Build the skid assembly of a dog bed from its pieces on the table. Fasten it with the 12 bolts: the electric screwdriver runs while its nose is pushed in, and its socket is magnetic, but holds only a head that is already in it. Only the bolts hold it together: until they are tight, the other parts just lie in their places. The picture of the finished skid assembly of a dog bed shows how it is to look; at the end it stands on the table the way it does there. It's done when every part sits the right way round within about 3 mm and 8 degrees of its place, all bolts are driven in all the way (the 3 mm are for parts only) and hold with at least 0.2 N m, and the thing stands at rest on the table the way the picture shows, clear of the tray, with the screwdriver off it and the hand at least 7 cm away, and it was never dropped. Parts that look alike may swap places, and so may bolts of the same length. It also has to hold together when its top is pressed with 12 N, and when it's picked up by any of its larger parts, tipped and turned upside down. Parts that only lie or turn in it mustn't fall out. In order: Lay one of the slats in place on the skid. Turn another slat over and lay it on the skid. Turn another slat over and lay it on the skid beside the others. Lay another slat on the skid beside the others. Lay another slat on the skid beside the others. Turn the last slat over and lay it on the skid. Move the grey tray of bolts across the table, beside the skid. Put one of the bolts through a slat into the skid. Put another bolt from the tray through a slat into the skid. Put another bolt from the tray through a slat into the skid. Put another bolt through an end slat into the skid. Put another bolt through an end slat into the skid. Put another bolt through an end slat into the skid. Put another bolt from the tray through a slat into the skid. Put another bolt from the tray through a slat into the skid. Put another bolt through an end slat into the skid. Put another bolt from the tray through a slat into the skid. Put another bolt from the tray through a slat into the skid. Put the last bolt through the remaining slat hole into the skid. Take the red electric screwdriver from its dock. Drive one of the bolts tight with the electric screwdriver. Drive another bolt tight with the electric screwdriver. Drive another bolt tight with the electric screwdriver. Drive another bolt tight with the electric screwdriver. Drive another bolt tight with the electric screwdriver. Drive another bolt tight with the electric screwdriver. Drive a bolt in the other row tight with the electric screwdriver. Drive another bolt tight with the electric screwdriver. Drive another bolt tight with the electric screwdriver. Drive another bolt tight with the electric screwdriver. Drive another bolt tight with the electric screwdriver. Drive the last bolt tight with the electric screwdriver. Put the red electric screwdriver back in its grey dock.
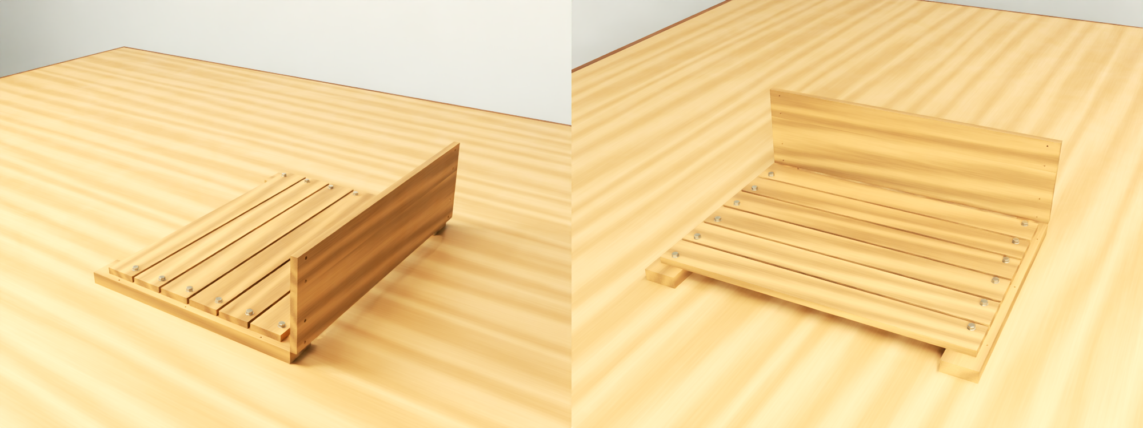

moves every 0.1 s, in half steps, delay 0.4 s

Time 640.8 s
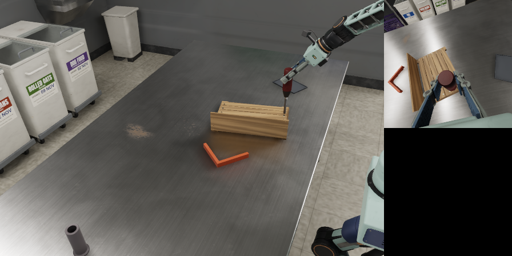C536 R588663557442576528545503589036e650567465

hold
hold
hold
hold
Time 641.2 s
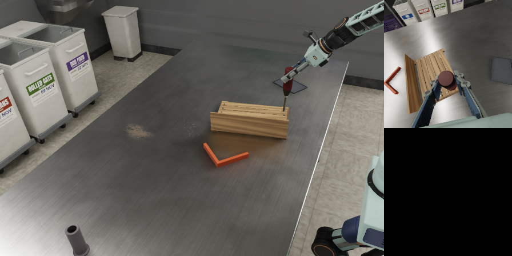C536 R590663558443576531546498589036e650566464

hold
hold
hold
hold
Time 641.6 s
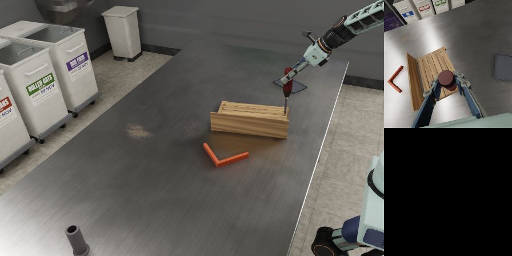C536 R589663557443577527546503589036e649566465

R500500494
R494486494
R493476496
R492468499
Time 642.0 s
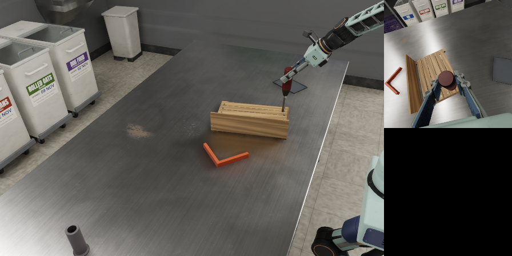C536 R590663558443576531546498589036e650566464

R492472504
R489486509
R491496508
hold
